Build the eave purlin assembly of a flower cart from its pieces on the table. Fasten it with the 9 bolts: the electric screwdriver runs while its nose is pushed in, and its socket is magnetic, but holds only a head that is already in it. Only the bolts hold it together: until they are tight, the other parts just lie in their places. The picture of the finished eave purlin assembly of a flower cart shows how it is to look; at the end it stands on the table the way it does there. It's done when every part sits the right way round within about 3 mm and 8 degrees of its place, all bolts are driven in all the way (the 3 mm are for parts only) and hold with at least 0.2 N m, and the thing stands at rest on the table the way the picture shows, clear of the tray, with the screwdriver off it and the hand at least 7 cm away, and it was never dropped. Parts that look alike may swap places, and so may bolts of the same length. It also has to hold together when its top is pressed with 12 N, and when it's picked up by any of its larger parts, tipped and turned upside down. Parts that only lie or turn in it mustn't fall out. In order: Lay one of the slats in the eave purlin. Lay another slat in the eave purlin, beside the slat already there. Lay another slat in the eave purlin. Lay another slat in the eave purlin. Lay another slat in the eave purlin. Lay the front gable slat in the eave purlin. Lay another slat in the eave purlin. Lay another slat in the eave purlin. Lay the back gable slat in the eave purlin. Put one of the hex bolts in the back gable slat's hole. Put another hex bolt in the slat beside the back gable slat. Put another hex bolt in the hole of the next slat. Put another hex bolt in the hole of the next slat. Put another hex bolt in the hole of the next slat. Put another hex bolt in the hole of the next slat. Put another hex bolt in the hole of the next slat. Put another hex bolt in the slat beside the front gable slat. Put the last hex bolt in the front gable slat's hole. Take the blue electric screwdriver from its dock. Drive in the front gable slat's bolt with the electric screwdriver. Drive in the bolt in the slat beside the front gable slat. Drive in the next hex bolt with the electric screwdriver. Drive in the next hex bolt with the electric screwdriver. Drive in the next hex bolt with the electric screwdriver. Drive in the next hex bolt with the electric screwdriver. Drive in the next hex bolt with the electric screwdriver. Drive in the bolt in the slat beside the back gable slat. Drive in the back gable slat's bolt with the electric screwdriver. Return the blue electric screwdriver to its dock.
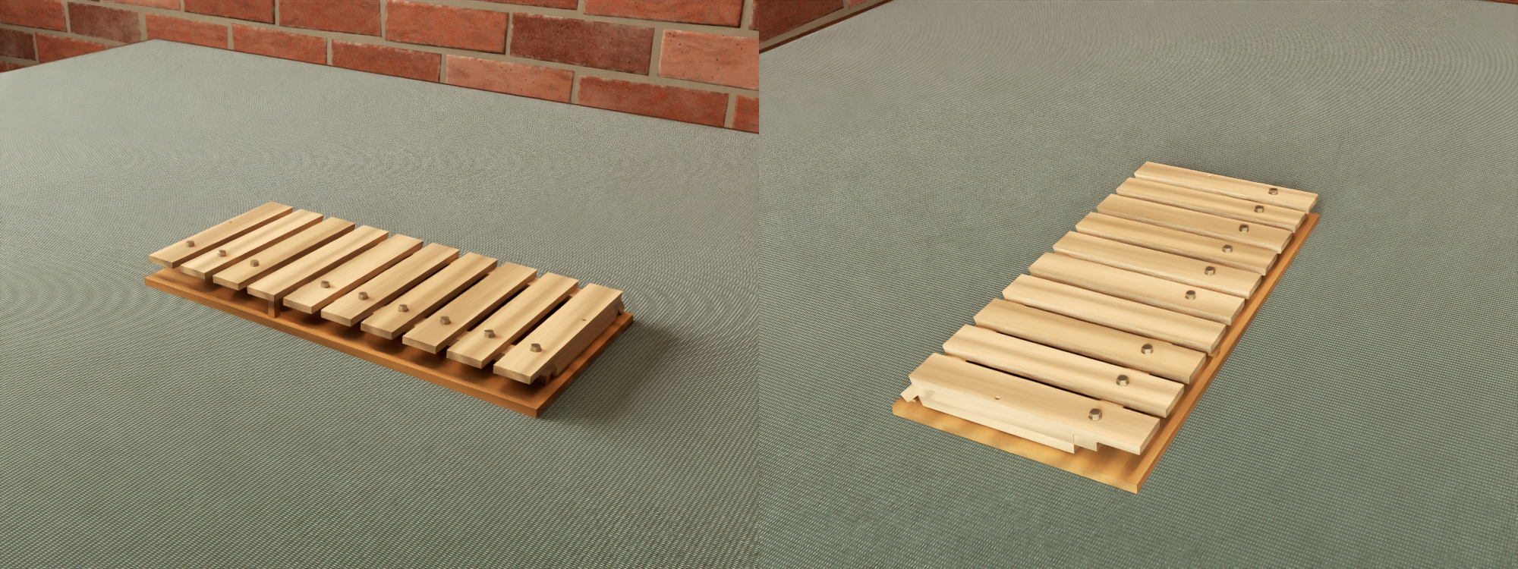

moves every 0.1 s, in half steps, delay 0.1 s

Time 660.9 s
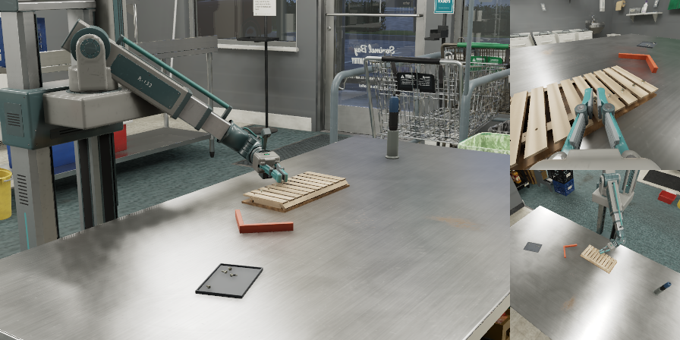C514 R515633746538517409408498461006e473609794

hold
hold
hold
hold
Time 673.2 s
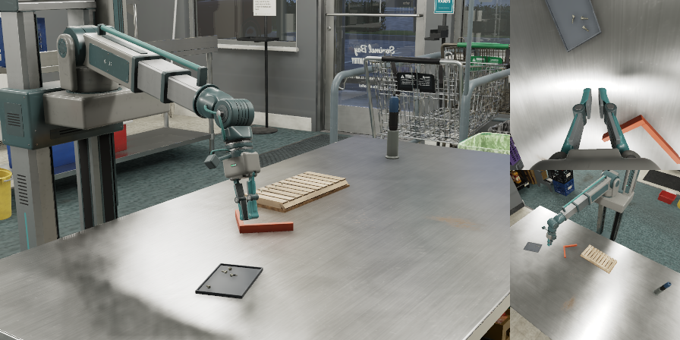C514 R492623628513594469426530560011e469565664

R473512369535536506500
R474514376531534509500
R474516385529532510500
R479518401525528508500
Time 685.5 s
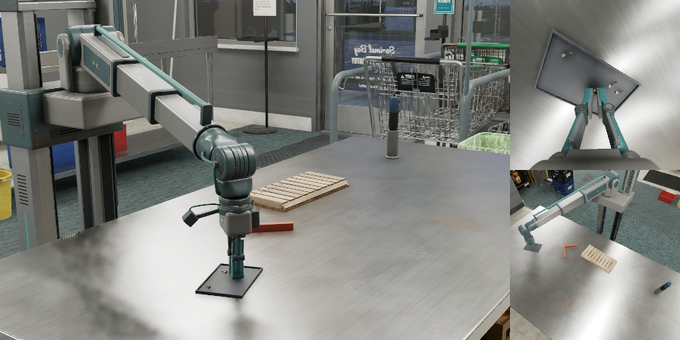C514 R487640589500600500472500596006e474578610

hold
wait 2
R492500498500496500500
R483500494500490500500
R475502492500484500500
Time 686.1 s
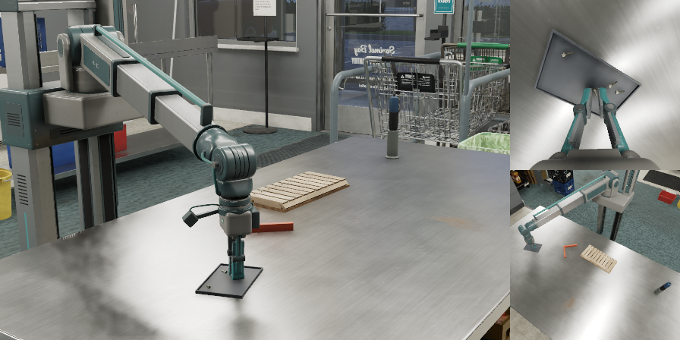C514 R487640589500600500471500596011e474579610

R475502492500482500500
R481504493500486500500
hold
hold
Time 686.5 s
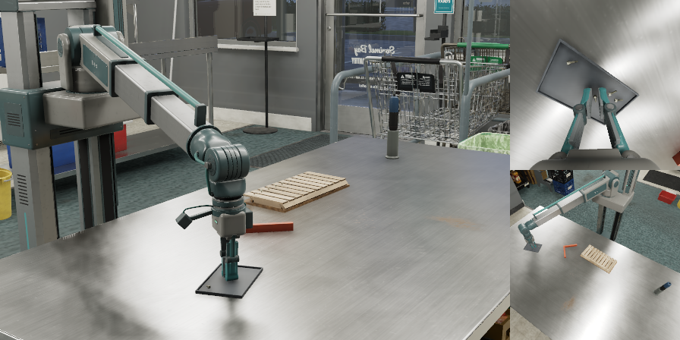C514 R483640588500600500463500593010e471579609

R497504496
hold
R497504496499500502495
R499504497499500502495
R498504499499500502495
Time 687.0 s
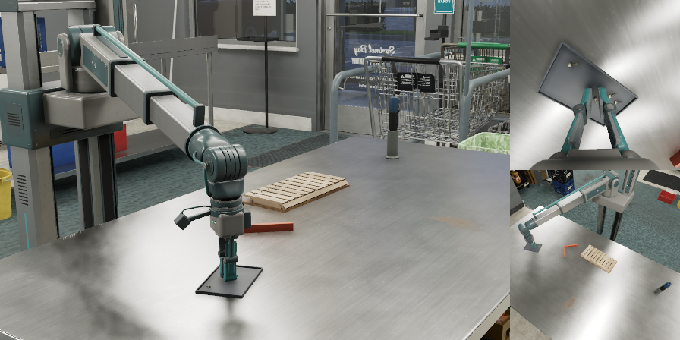C514 R482640588500600500462500592010e470579609

hold
hold
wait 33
R500496500
R501480503
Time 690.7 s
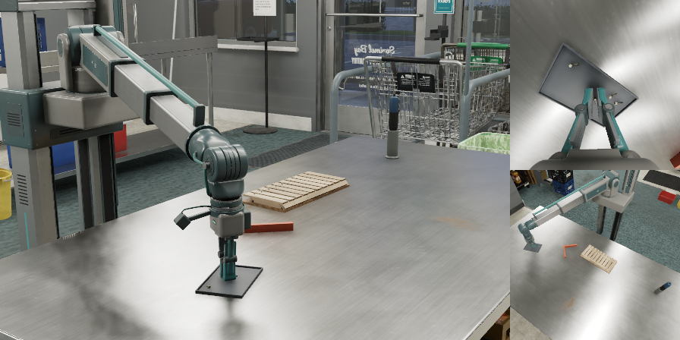C514 R482640588500600500462500592006e471579609

R506464521496494498500
R513454551489486495500
R520456583481478493500
R525464608475472492500
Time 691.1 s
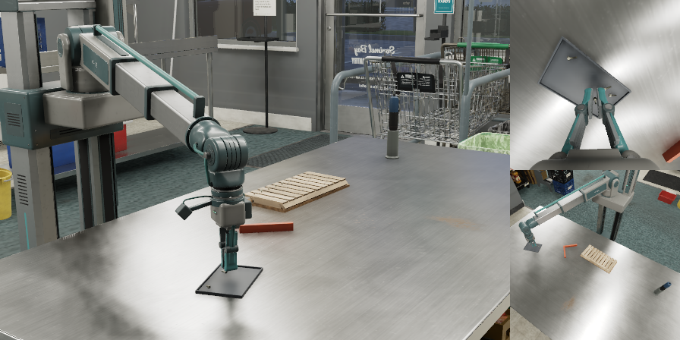C514 R483635592501600497458503591006e471575612

R529470623470468492500
R529474632468464493500
R529478637468464493500
R529482637467464495500
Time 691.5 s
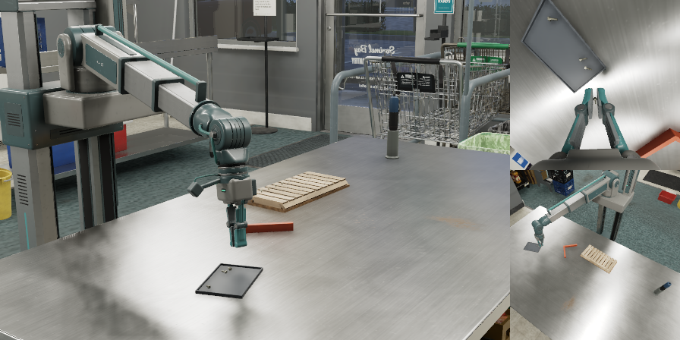C514 R488630611507598481443519580006e470570638

R527486636466466497500
R527490636465466499500
R527492637465466499500
R528496640464466500500
